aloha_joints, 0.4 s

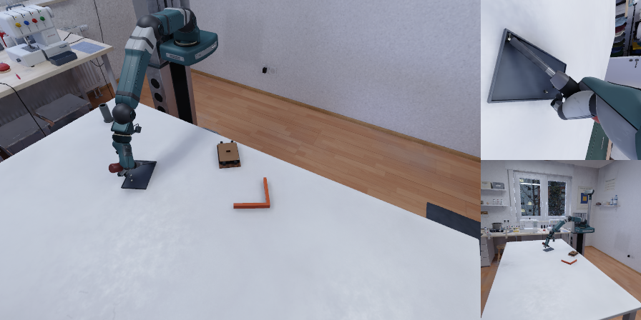R joints 75 73 56 14 -65, 235 -736 35, -45 -42 -79, 87 -42 -27, 0, tips 35 65 102, 20 40 65, 5 40 64. Torso joints 641. Base. Camera 943 -1100 780, -31 63 -71, 89 46 2
[1.305, 1.269, 0.973, 0.244, -1.135, 0.00, 0.035, 0.065, 0.102, 0.020, 0.040, 0.065, 0.005, 0.040, 0.064, 0.641, 0.000, 0.000, 0.000]

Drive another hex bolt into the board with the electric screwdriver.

[1.282, 1.303, 0.891, 0.317, -1.229, 0.00, 0.034, 0.066, 0.102, 0.022, 0.049, 0.058, 0.005, 0.046, 0.060, 0.641, 0.000, 0.000, 0.000]
